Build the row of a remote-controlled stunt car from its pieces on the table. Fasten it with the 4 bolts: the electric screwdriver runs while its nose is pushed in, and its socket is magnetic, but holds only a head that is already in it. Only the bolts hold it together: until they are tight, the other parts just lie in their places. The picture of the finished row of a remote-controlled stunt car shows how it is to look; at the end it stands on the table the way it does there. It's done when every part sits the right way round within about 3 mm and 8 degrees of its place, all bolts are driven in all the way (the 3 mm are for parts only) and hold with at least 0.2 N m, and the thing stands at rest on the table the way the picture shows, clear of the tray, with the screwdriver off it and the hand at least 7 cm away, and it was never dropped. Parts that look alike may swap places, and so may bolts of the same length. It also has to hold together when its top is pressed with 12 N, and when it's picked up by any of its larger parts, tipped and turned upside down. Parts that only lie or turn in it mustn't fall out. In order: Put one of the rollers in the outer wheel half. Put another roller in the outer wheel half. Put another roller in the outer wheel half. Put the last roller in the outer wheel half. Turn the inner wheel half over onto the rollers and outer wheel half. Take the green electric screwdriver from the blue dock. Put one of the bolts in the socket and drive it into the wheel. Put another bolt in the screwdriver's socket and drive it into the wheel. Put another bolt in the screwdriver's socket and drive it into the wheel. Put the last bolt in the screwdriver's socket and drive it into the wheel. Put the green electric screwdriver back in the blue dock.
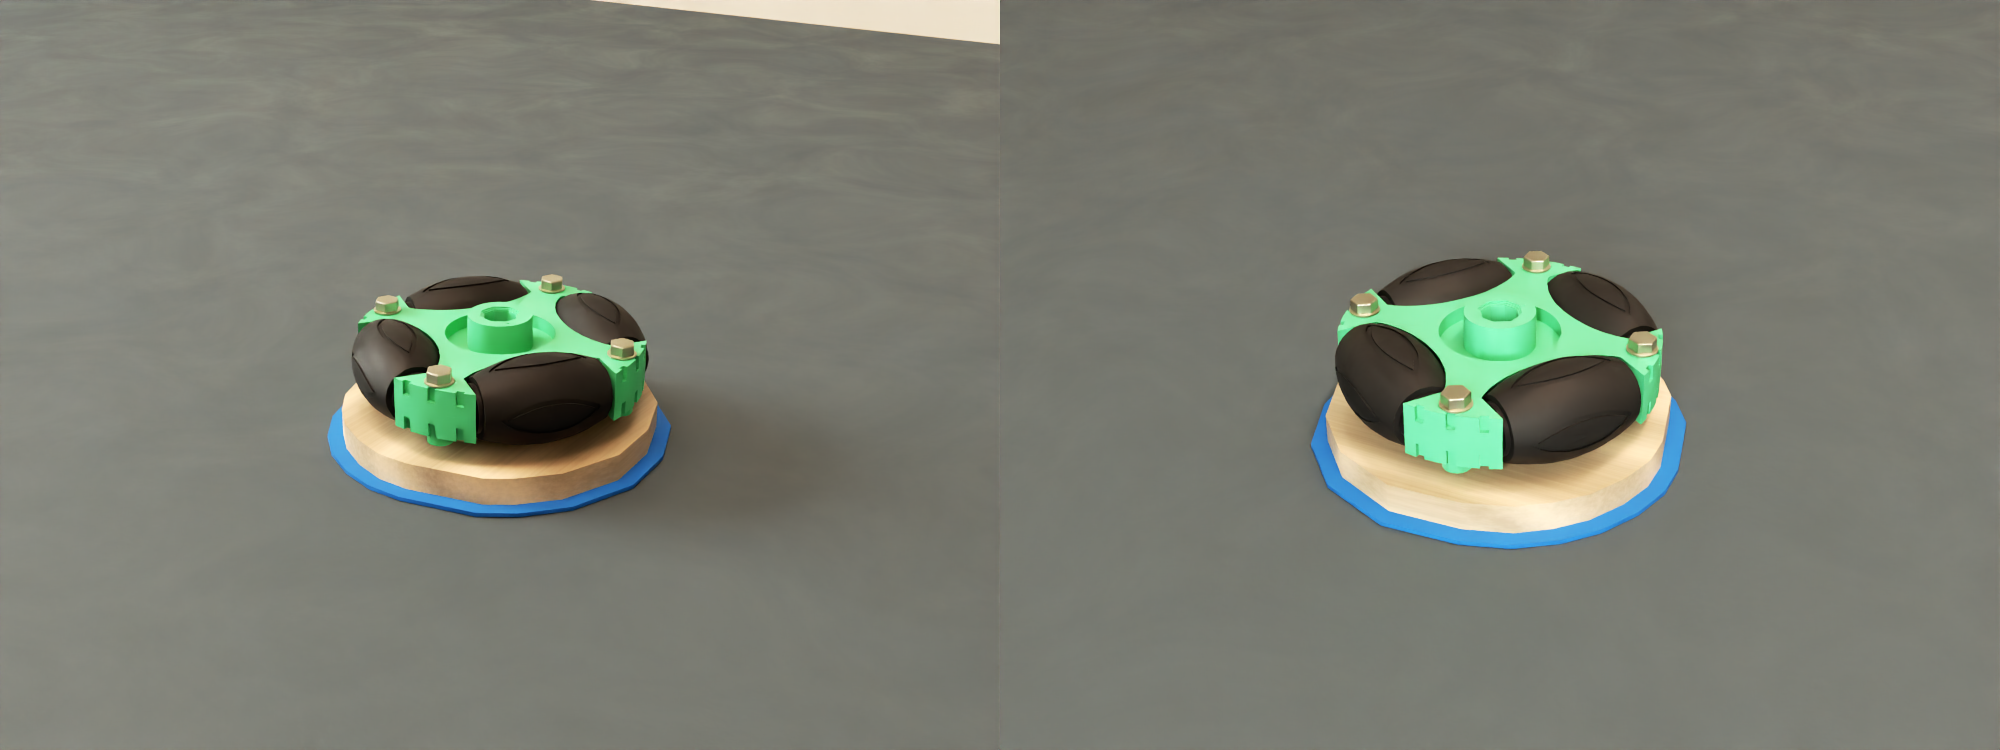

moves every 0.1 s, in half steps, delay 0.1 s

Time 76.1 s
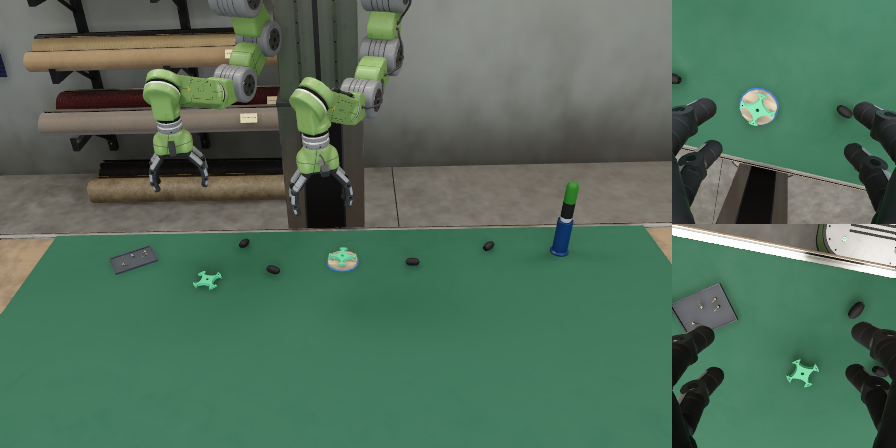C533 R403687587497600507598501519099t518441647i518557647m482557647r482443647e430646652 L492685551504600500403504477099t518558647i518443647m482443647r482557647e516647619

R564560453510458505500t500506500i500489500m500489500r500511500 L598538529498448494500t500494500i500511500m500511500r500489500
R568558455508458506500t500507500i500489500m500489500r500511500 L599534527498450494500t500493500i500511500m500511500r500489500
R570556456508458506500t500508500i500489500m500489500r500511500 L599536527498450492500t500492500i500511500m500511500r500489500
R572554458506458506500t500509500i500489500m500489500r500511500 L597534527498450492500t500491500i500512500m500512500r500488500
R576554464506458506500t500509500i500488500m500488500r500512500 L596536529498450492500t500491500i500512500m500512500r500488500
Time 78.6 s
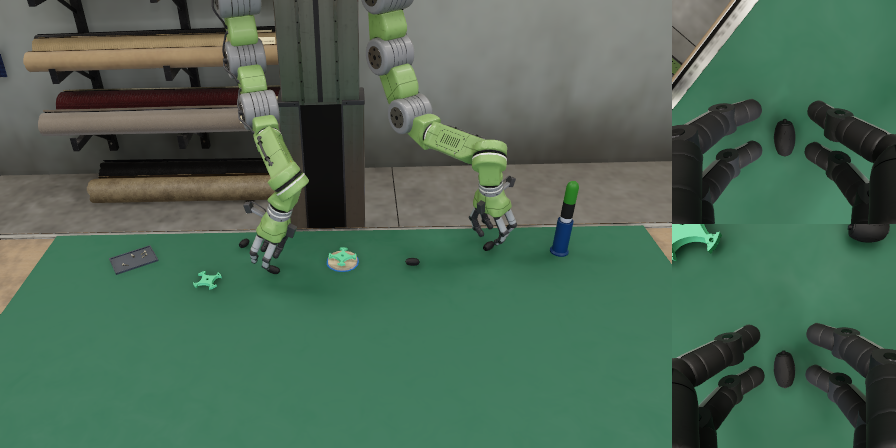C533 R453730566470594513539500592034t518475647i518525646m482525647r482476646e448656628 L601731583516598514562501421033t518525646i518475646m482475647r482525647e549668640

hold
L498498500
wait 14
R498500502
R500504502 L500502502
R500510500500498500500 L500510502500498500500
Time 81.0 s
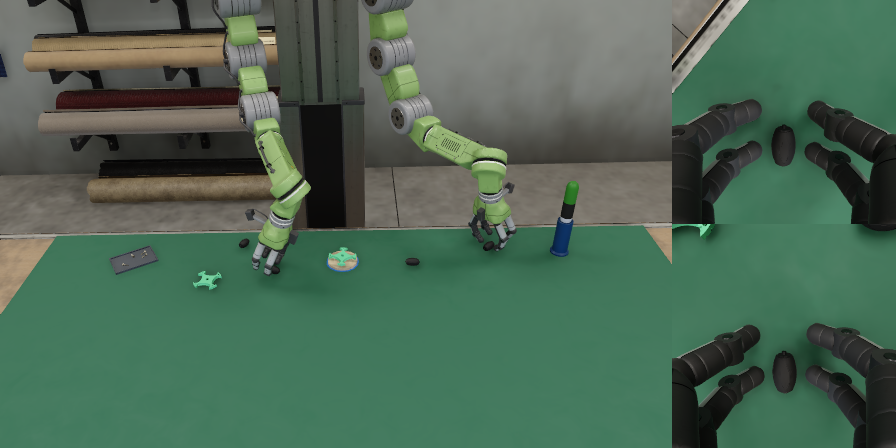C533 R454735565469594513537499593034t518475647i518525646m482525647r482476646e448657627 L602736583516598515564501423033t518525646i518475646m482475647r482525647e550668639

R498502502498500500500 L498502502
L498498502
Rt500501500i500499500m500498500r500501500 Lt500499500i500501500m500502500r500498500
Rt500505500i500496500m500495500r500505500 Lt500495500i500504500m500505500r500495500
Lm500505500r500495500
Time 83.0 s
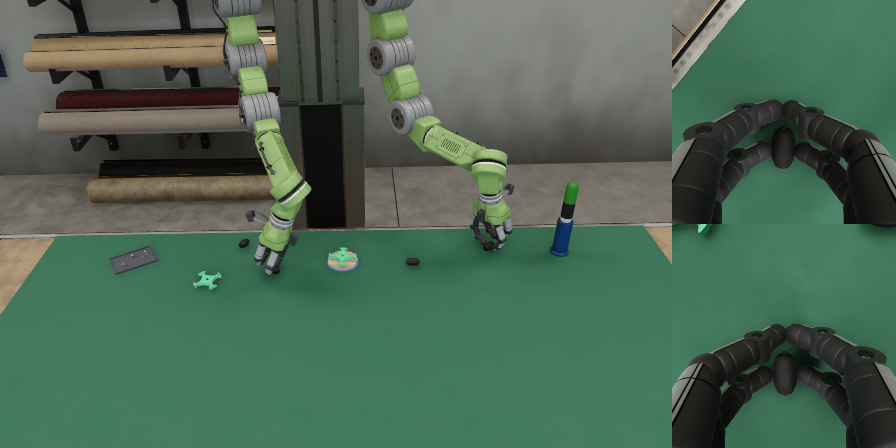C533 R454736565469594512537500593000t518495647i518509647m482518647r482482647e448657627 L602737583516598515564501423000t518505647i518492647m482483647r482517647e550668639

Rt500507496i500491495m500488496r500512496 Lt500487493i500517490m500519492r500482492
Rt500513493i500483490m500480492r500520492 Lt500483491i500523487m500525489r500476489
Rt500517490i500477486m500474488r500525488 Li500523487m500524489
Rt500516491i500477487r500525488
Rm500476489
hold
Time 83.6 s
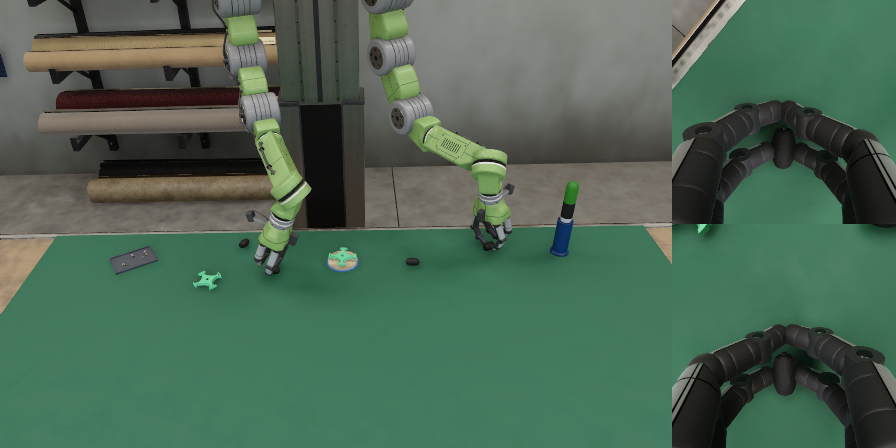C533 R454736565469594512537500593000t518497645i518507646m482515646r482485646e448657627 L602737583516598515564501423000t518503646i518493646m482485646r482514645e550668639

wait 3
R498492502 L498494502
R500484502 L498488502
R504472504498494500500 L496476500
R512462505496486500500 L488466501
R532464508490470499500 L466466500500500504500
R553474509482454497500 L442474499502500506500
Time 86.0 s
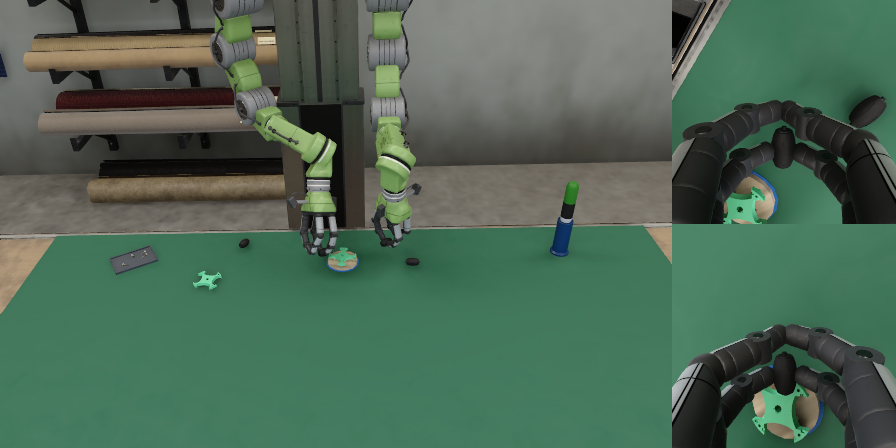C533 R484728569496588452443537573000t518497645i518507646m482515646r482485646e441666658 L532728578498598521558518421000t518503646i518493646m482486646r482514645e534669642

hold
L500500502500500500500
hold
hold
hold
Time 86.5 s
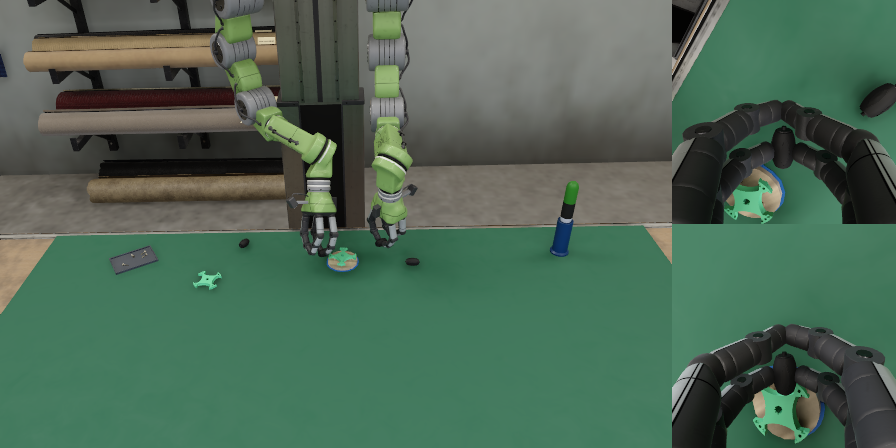C533 R484728569496588452443538573000t518497645i518507646m482515646r482485646e441666658 L530728578497598521558519421000t518503646i518493646m482486646r482514645e534669642

hold
L500498502
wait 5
R506500510
R517500521500498500500
R528504531498496502500
R536508538498494502500
R530514535500494502500
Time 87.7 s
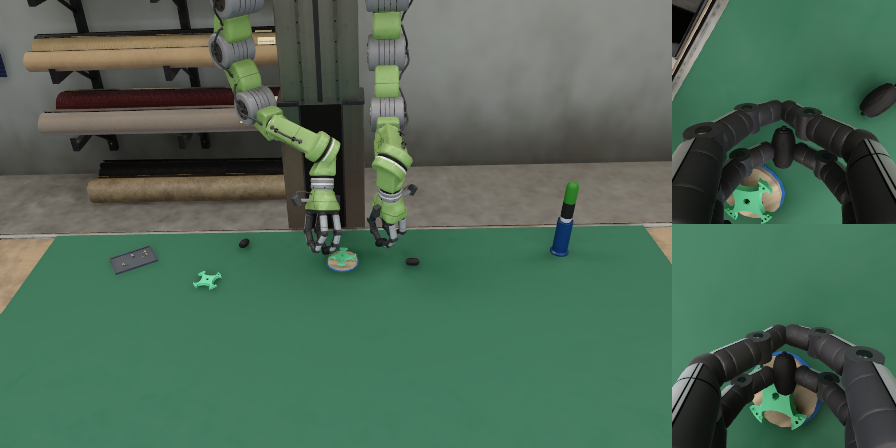C533 R487729573496587452442538572000t518497645i518507646m482515646r482485646e441666659 L530728578497598521558519421000t518503646i518493646m482486646r482514645e534669642

R517516521
R506514510
R500508504
R500504504
R502502506
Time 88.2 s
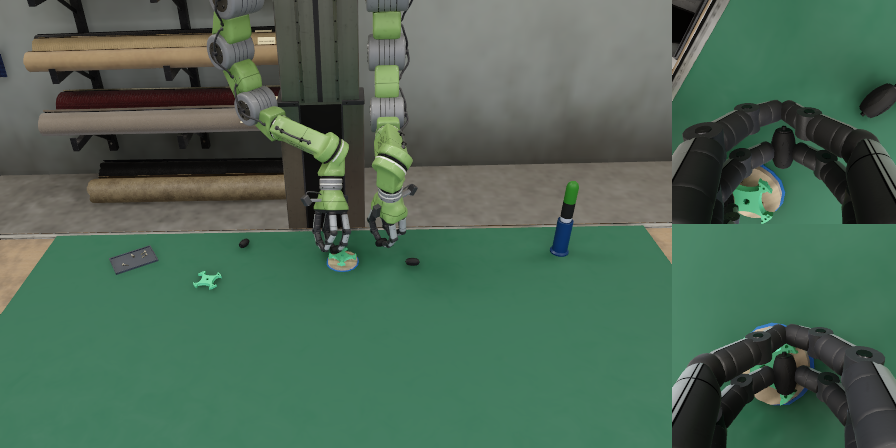C533 R492732577497587452439537570000t518497645i518507646m482515646r482485646e441666660 L530728578496598521558519421000t518503646i518493646m482486646r482514645e534669642

hold
R502500504502500498500
R500504502504500494500
R498506500507500490500
R498506500511500487500
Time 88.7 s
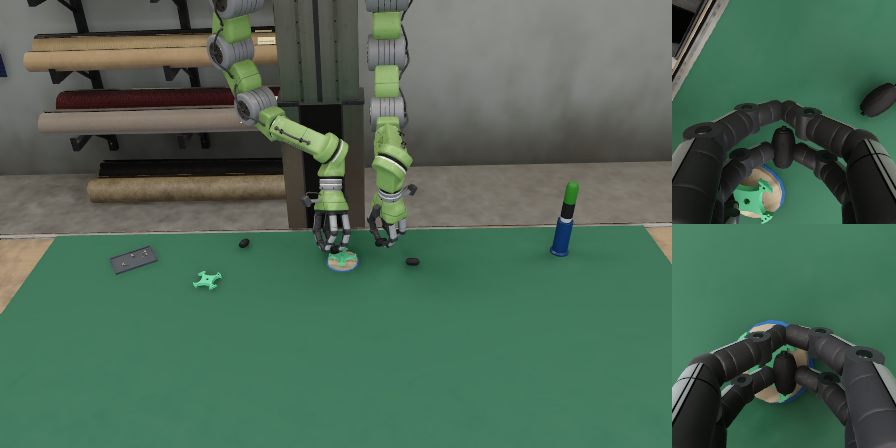C533 R492733578498588453440537571000t518497645i518507646m482515646r482485646e441666660 L530728578497598521558519421000t518503646i518493646m482486646r482514645e534669642

R496506500511500487500
R496506500507500490500
R498506500
Rt500512494i500482490m500480491r500521491
Rt500498498i500496496m500491496r500508496
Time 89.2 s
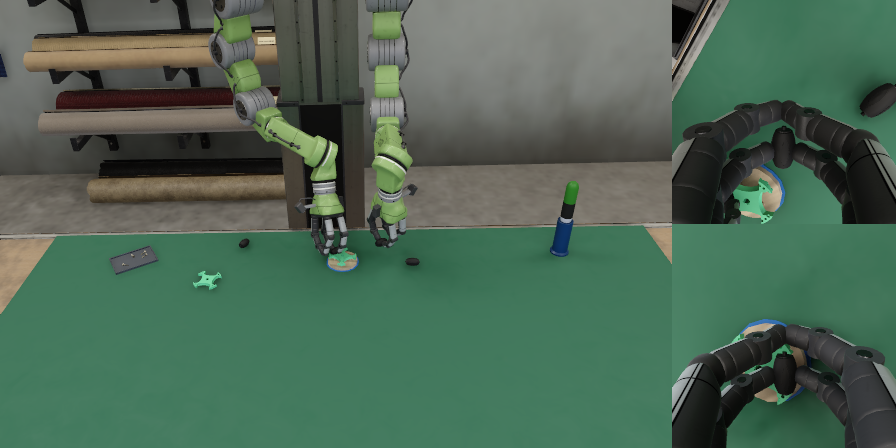C533 R491734578507591459444537574000t518497645i518507646m482515646r482486646e440667660 L530728578497598521558519421000t518503646i518493646m482486646r482514645e534669642

Rt500485501i500511500m500504500r500495500
Rt500481501i500516501m500507501r500492501
Rm500508501r500491501
hold
Rm500502500r500497500
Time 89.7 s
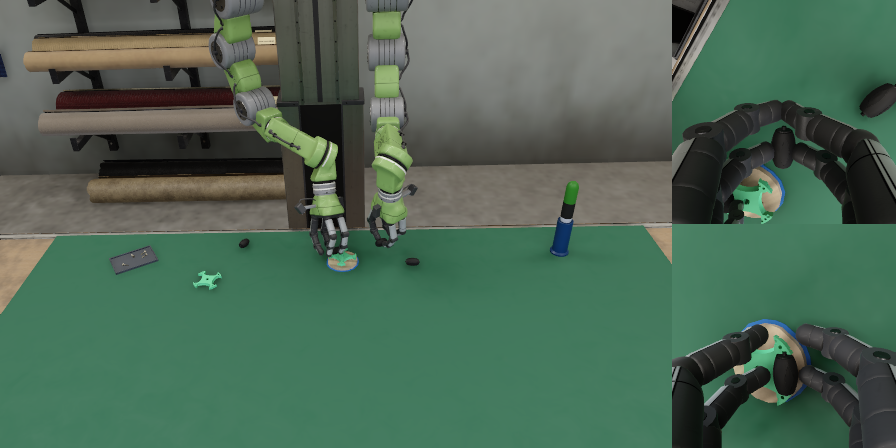C533 R491735578507591459444537574024t518479647i518519646m482521646r482479647e440667660 L530728578497598521558519421000t518503646i518493646m482486646r482514645e534669642

hold
Rr500501500
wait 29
R498496502 L494498500502500500500
R498488502i500501500r500499500 L486496499506500502500
R496476502500498500500 L470494496514500501500
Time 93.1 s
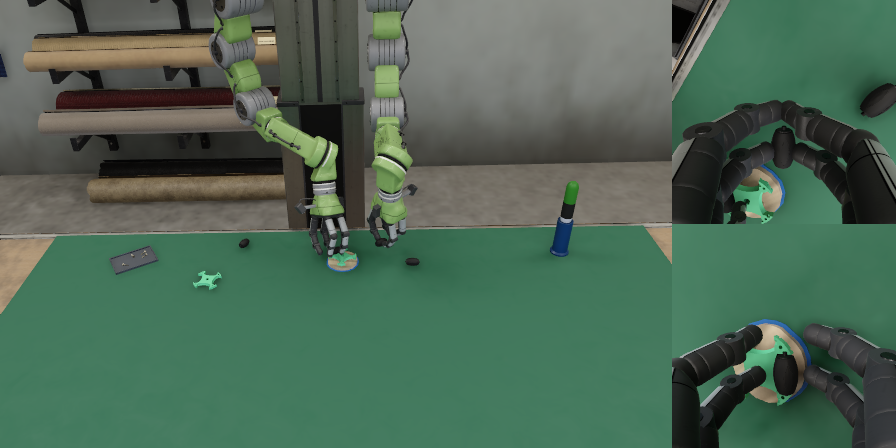C533 R491735578507591459444537574030t518477647i518523646m482523647r482477647e440667660 L529728578497598522558520421000t518503646i518493646m482486646r482514645e534669641

R490464502500498502500t500499500i500502500m500501500 L452492494520500503500
R466464508504494506500t500498500r500499500 L448496493524500503500
R441472513506488508500r500499500 L452500492522500503500
R419484520509484512500m500501500 L464502496516500503500
R405492525511482513500 L480504501
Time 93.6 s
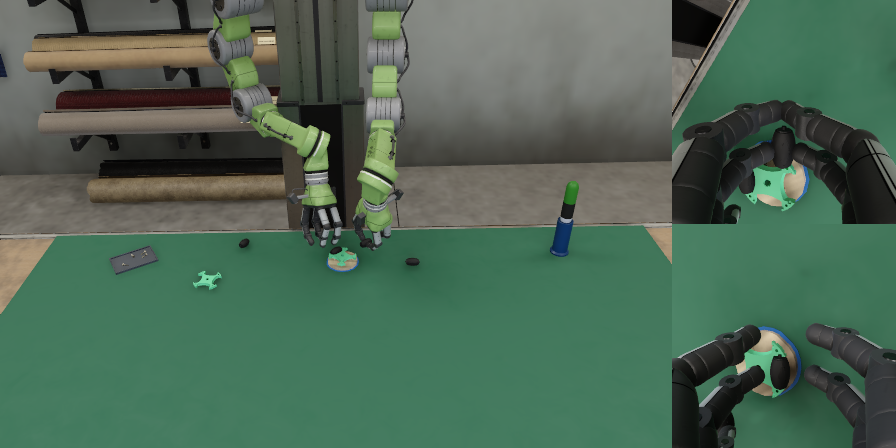C533 R484727579506592462439534572033t518475647i518524646m482524647r482476647e437665663 L518727577495592539557535426000t518503646i518493646m482486646r482514645e530664629

R399498527511482515500 L492502502502500502500
R397500527511482515500
R399500525511482517500
R399500525513482517500
R399502525513482515500
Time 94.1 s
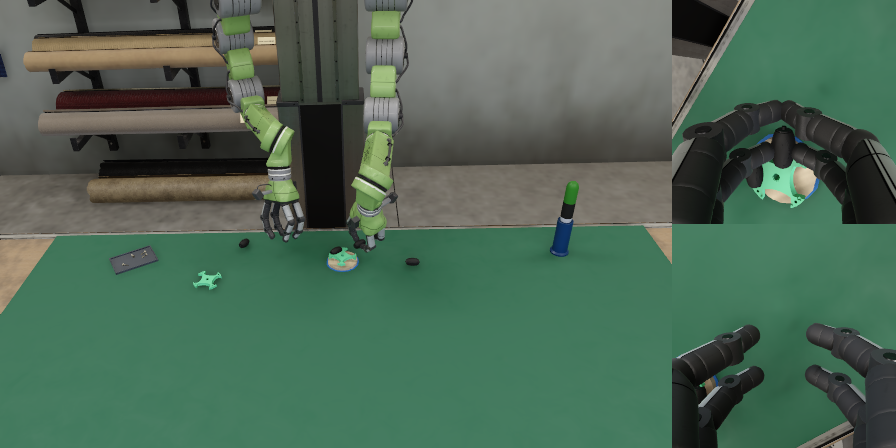C533 R457726585500596471424518562034t518475647i518525646m482525647r482475647e433662674 L516728577494590543557538427000t518503646i518493646m482486646r482514645e529663626

R397504525511480515500
R407508523511482515500
R421512518509486514500
R447516513506490510500
R472516505
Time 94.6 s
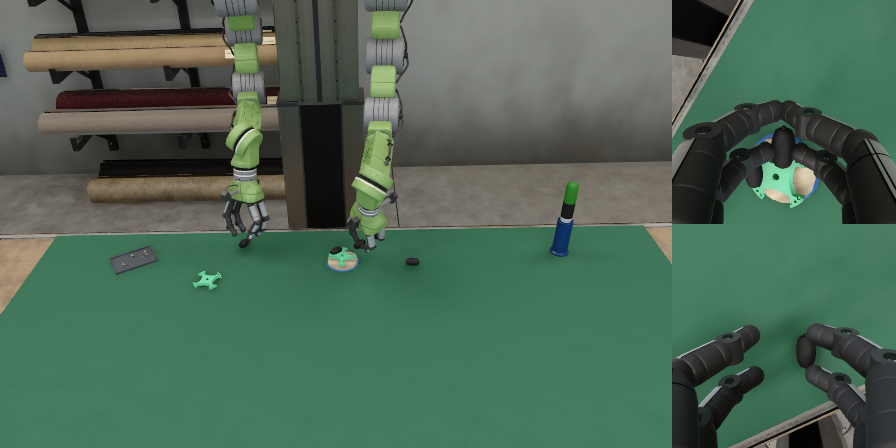C533 R432727591492598480413503550034t518475647i518525646m482525647r482475647e435660679 L516728577494590542557538427000t518503646i518493646m482486646r482514645e530663626

R490512502500498504500
hold
hold
hold
L500500502
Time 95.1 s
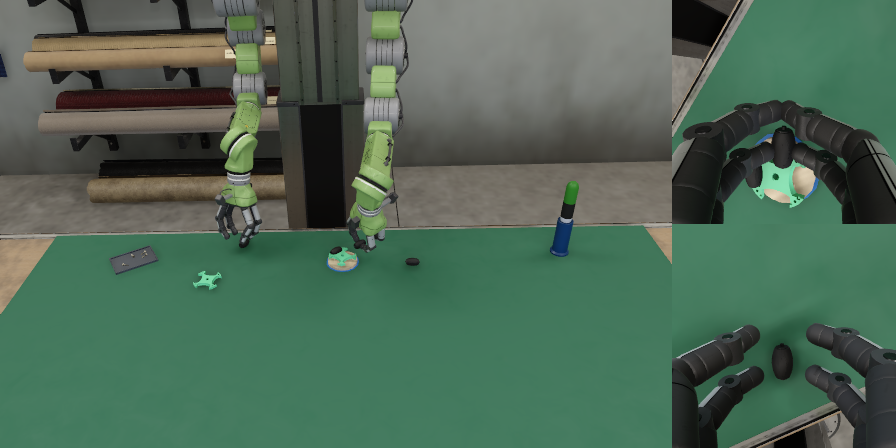C533 R428729592490598481412500548034t518475647i518525646m482525647r482475647e436661679 L516728577494590542557538427000t518503646i518493646m482486646r482514645e529663626

hold
hold
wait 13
R500502500 L496500496500498498500
R502508500 L485502485502496496500
R502516498 L475504473504496494500
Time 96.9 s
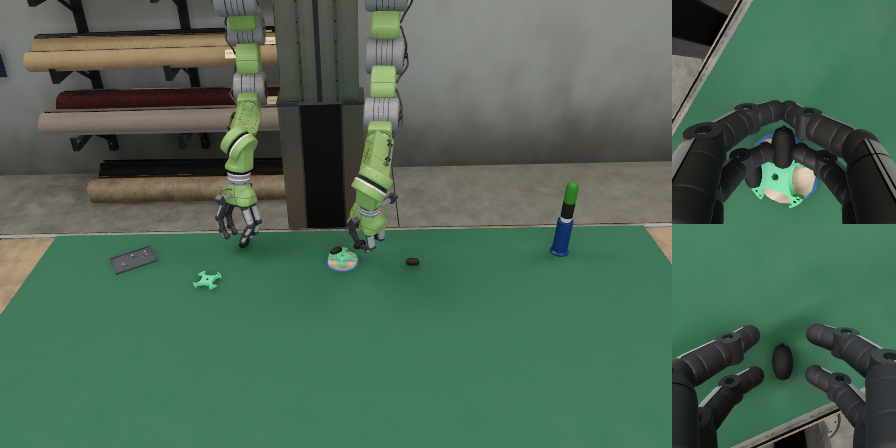C533 R428730592490598481412500548034t518475647i518525646m482525647r482475647e436661679 L515728576494590542557538427000t518503646i518493646m482486646r482514645e529663625

R500524498 L466508462506494492500
R500524500 L466510464506494494500
R500516502 L479510479
R502508502 L492512494
R502502504 L500510500498498500500
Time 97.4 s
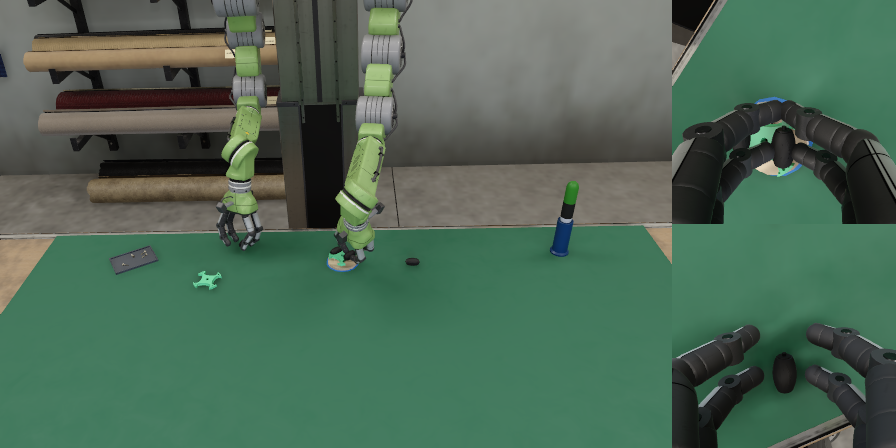C533 R428735591490598482412500548034t518475647i518525646m482525647r482475647e436662677 L508731568497588547562538432000t518503646i518493646m482486646r482514645e524656612

L502504500
L500502500
L498500498
L496500496498500502500
L498502500494500506500
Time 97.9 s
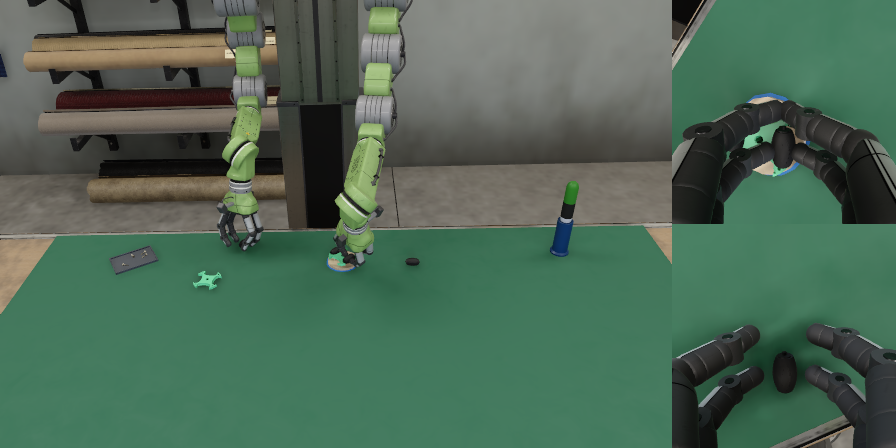C533 R428735591490598481412500548034t518475647i518525646m482525647r482475647e436662677 L508733568497589546563538432000t518503646i518493646m482486646r482514645e524655611

L500504502491500510500
L502506504489500513500
L504506504491500512500
L504506502493500510500
L502504502
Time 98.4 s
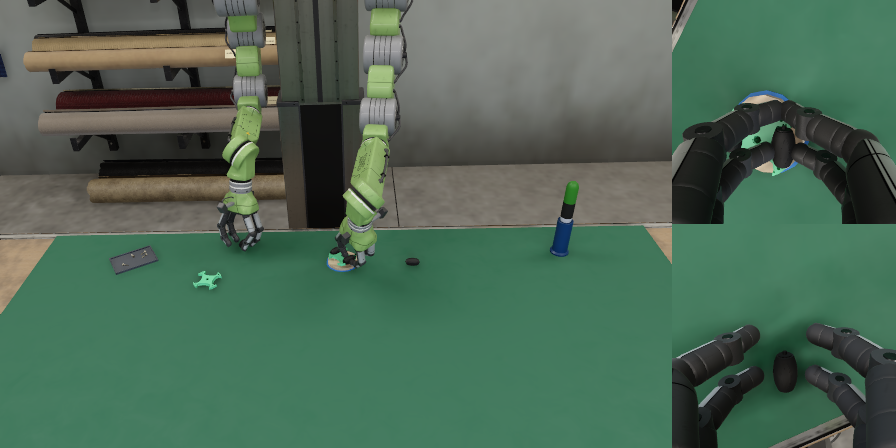C533 R428735591490598481412500548034t518475647i518525646m482525647r482475647e436662677 L508734568489591540560538429000t518503646i518493646m482486646r482514645e527660617

hold
hold
Rt500502500i500498500m500498500r500503500 Lt500485492
Rt500505500i500496500m500495500r500505500 L500502502t500492495i500515492m500517493r500485494
Ri500496500r500505500 Lt500507499i500499498m500504498r500498499
Rt500505500i500496500m500495500r500505500 Lt500518501i500486501m500494501r500508501
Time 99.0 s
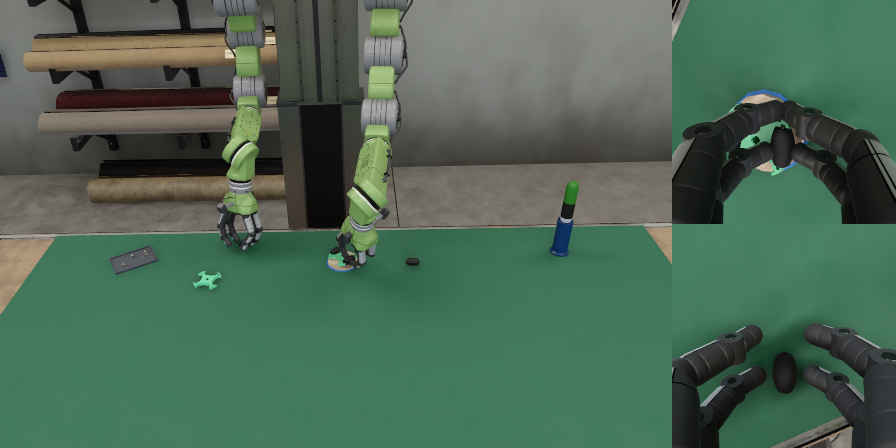C533 R428735591490598481412500548028t518478647i518522646m482522647r482478647e436662677 L508734568487591538559538429000t518504646i518493646m482485646r482513645e528661618

Rt500505500i500496500m500495500r500505500 Lt500518501i500484501m500492501r500510501
Rt500505500i500496500m500495500r500505500 Li500486502m500492501r500510501
Rt500505500i500496500m500495500r500505500 Lr500505501
Rt500505500i500496500m500495500r500506500 Lm500498500
Rt500505500i500496500m500500499r500501499
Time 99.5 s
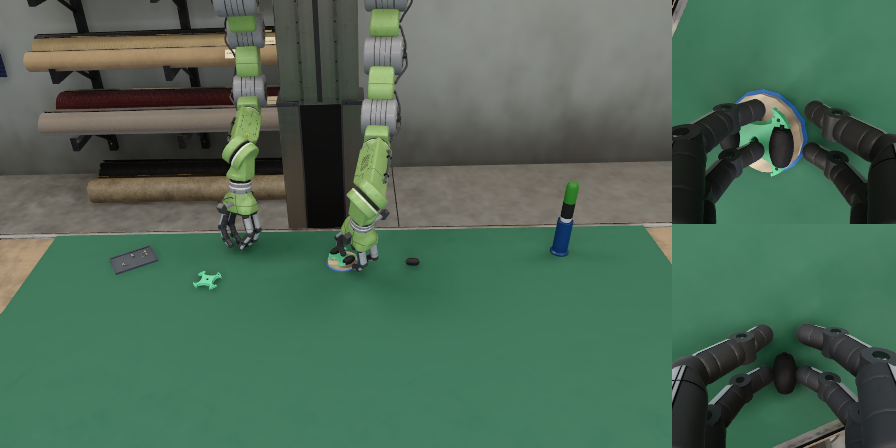C533 R428735591490598481412500548015t518486647i518517646m482517647r482484647e436662677 L508735568487591538559538429029t518523646i518478647m482476647r482524647e527661618

Rt500505500i500496500m500500499r500500499 Lm500501500r500499500
Rt500505500i500496500
Rt500505500i500496500
Rt500505500i500496500
Ri500495500
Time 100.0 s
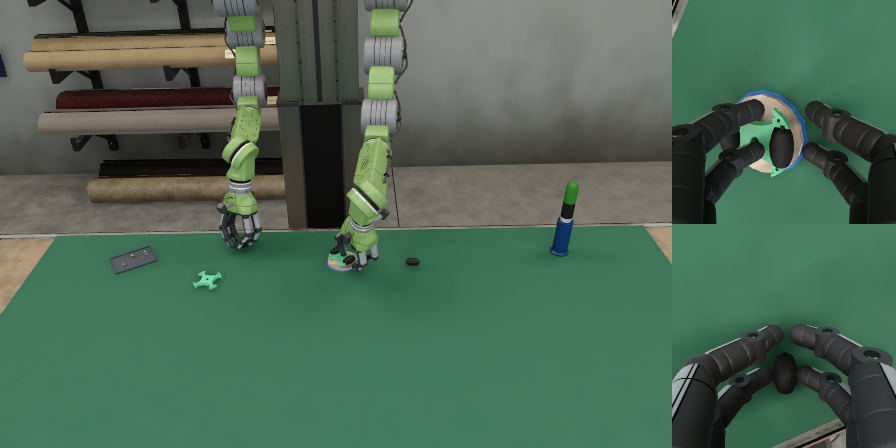C533 R428735591490598481412500548002t518493647i518511646m482517647r482483647e436662677 L508735568487591538559538429029t518523646i518477647m482477647r482523647e527661618

Ri500495500
Ri500495500
Rt500502499i500498499m500498499r500503499
Rt500507496i500491495m500490496r500510496
Rt500513493i500483490m500482492r500519492
Rt500517491i500476487m500476489r500524489
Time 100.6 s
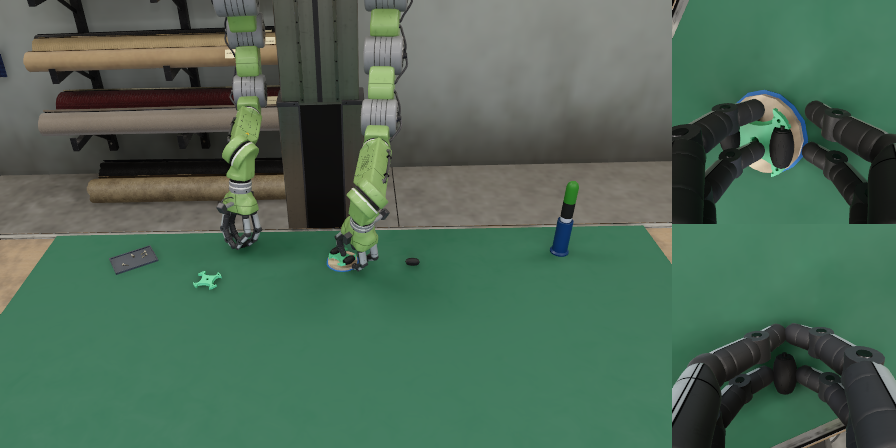C533 R428735591490598481412500548000t518495647i518508647m482516646r482484646e436662677 L508735568487591538559538429029t518523646i518477647m482477647r482523647e527661618

Ri500477487
hold
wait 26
R500496502 L500496502
R502490502 L500488502
R506480500 L506478504498502500500t500501500i500499500m500499500r500501500
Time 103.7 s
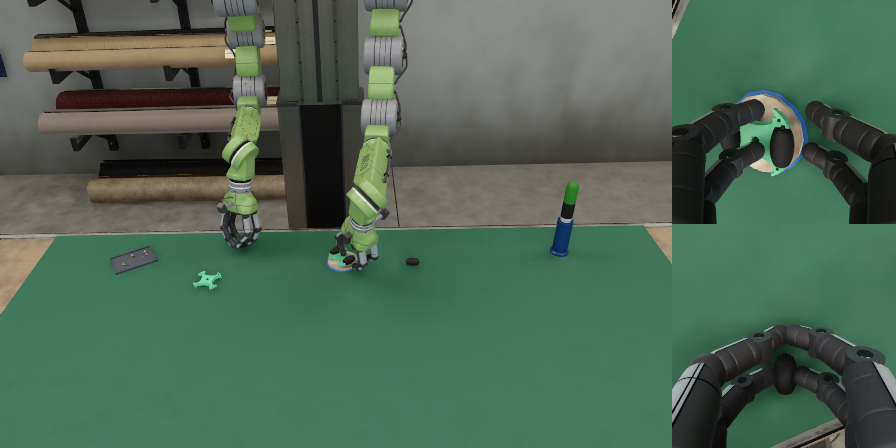C533 R428735591490598481412500548000t518497646i518507646m482515645r482486646e436662677 L508734568487591538559538429029t518523646i518477647m482477647r482523647e527661618

R510468498500496502500 L514466503496504500500
R528464493500488504500 L534462506494510500500t500502500i500498500m500498500r500502500
R555472487498478508500 L564470507488516501500i500498500
R577484480499470512500 L589482512482524501500
R591492475499464512500e496496460 L601490515480528499500
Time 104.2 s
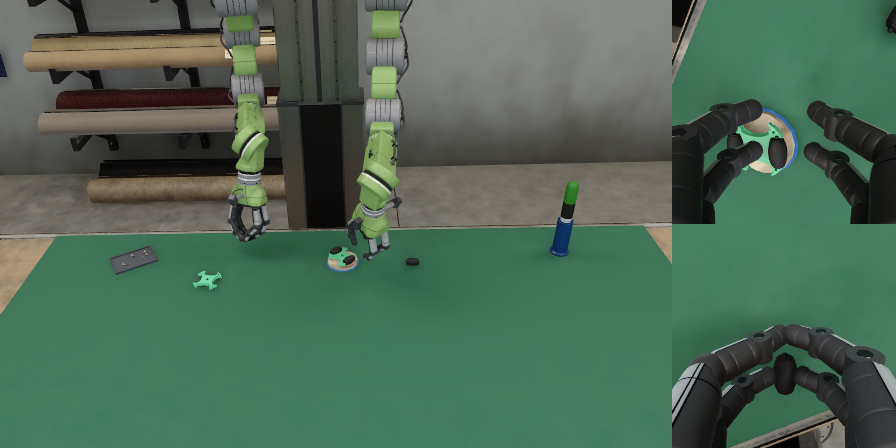C533 R436728588488597479407496537000t518497646i518507646m482515645r482486646e435661677 L518727568490594532552533421033t518525646i518476647m482475647r482525647e530663624

R599494471499462512500 L603496515480530499500e527520551
R603496471499460512500e513500447 L603496513478530499500
R603496471499460512500 L605498513478530499500
R601490469499460512500 L607494511478530499500
R595494473499462512500 L603498515480528499500
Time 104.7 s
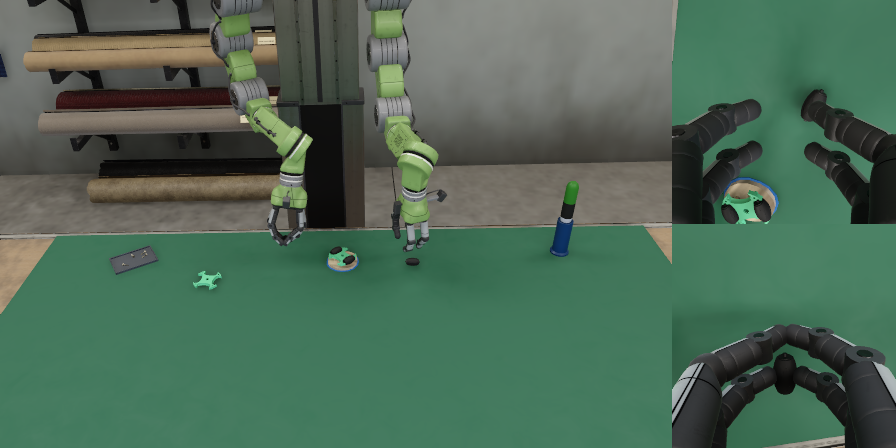C533 R462726579483595473401484503000t518497646i518507646m482514645r482486646e437661664 L546725571495599514528515405034t518525646i518475647m482475647r482525647e537667637

R595496473499462512500 L599496513480526499500
R595496473499460512500 L581496512482522499500
R597492473499460510500t500513493i500480490m500481492r500519491 L555496509488516499500
R595492473499460510500t500509496i500486494m500488496r500513495 L528496507494508498500
R595494473499460512500t500504498i500493497m500494498r500506498 L510496501
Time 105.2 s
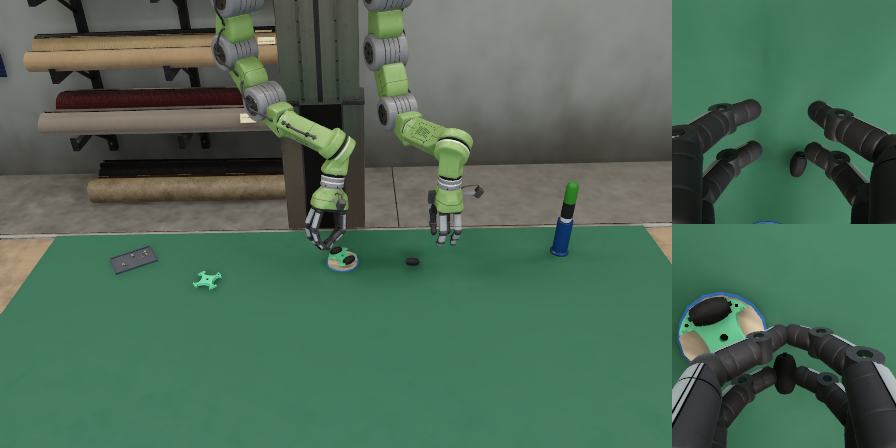C533 R488725570482592466410471468000t518497646i518507646m482514645r482486646e449659650 L567725573496600500508501400034t518525646i518475647m482475647r482525647e541669645

R591498473499462512500m500494498
R585500476499466510500t500505498
R567502483498474506500
R540506490498484502500
R516506495500492500500
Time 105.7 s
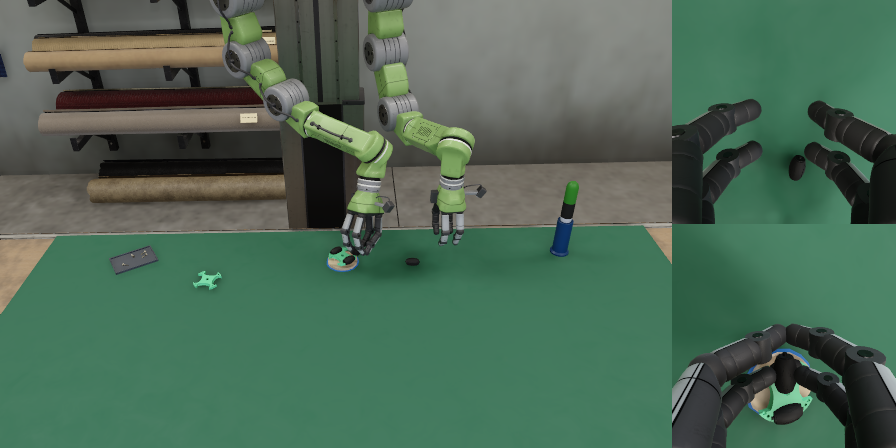C533 R510725563484590460426462444000t518496646i518508646m482515646r482486646e465654639 L568725573497600500508500400034t518525646i518475647m482475647r482525647e542669645

R502502498
hold
hold
hold
hold
hold
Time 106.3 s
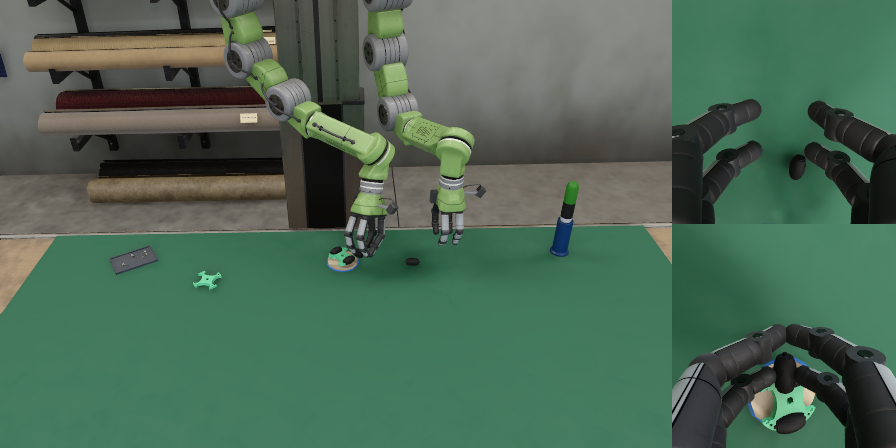C533 R512725562485590460427462442000t518496646i518508646m482515646r482486646e467654638 L568725573497600500508500400034t518525646i518475647m482475647r482525647e542669645

hold
L498498502
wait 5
R496500506
R491504518500502498500
R484506533498504498500
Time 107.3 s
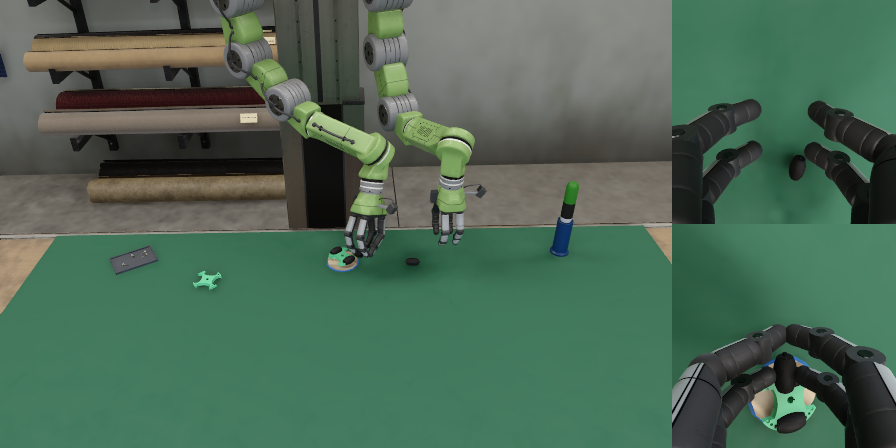C533 R511726563485590460427463443000t518496646i518508646m482515646r482486646e466654638 L568725573497600500508500400034t518525646i518475647m482475647r482525647e542669645

R478508545498506498500
R478510547
R484514531500504500500
R493516514500502500500
R496512504
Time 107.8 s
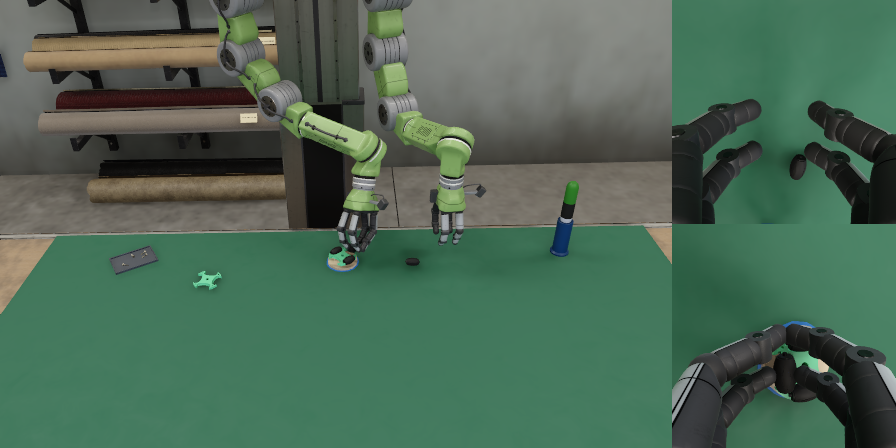C533 R507729572484590460424463446000t518496646i518508646m482515646r482486646e460658646 L568725573497600500508500400034t518525646i518475647m482475647r482525647e542669645

R496508502
R496504504
R496502506
R496502504502500502500
R496502502504500504500
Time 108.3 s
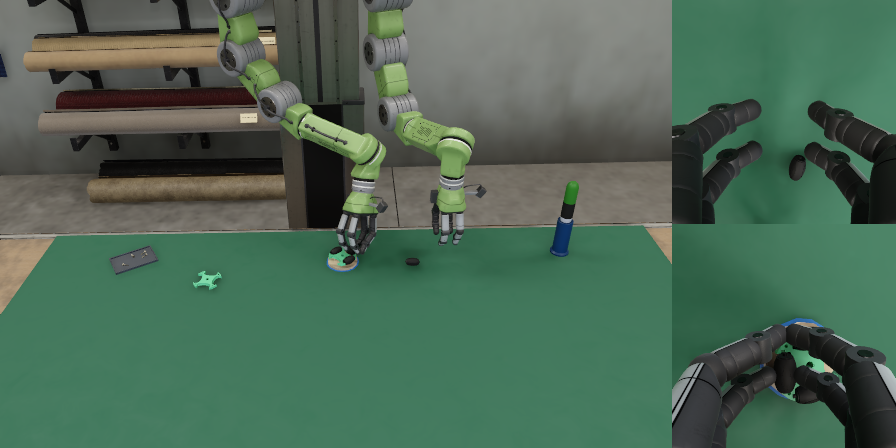C533 R506731573484590460425463446000t518496646i518508646m482515646r482486646e460658646 L568725573497600500508500400034t518525646i518475647m482475647r482525647e542669645

R498504500508500508500
R500506500512500509500
R500508498512500509500
R500506498510500509500
hold
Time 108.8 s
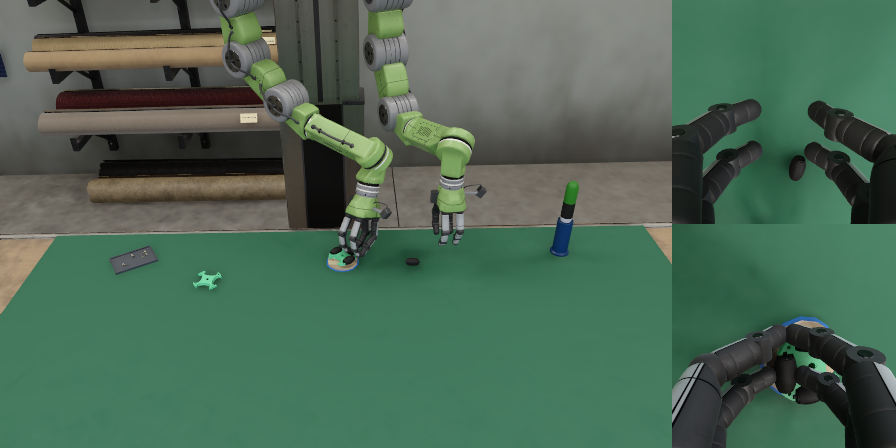C533 R507732572477592468428462442000t518496646i518508646m482515646r482486646e465656641 L568725573497600500508500400034t518525646i518475647m482475647r482525647e542669645

R500502500t500504498i500493497r500506498
Rt500497499i500500498m500498499r500501499
R498502500t500487500i500509500m500504500r500495500
Rt500482501i500515501m500507501r500491501
Rt500485501m500507501r500491501
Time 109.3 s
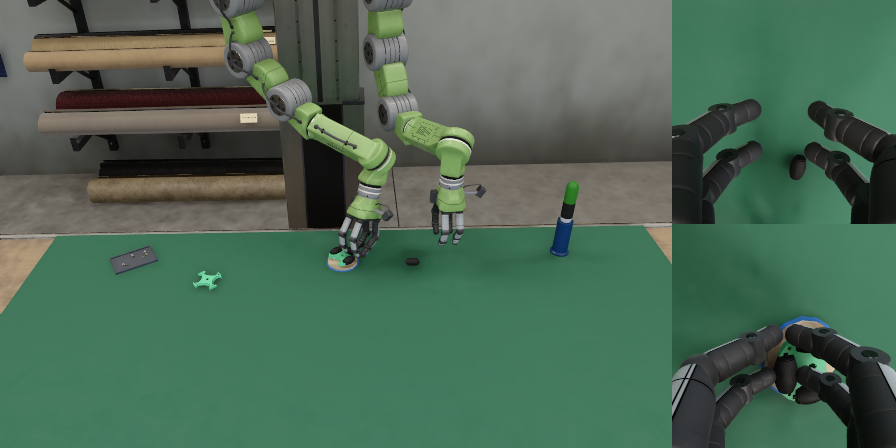C533 R507733572476592470428462442007t518489646i518511645m482518646r482484645e467655639 L568725573497600500508500400034t518525646i518475647m482475647r482525647e542669645

Rr500494501
Rm500502500
hold
hold
hold
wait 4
